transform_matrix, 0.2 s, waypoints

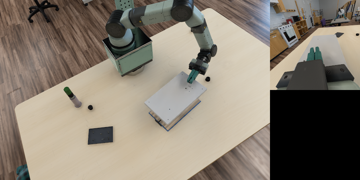R 436 152 187, 42 -90 -13, -91 -42 1, 6. Camera 894 -322 1084, -53 18 -83, 49 86 -13
matrix: 0.060 -0.906 0.419 0.436 -0.116 -0.423 -0.899 0.152 0.991 0.006 -0.131 0.187; gripper: 0.006

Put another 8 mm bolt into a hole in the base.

matrix: 0.047 -0.905 0.424 0.435 -0.113 -0.426 -0.898 0.155 0.993 -0.006 -0.122 0.167; gripper: 0.000
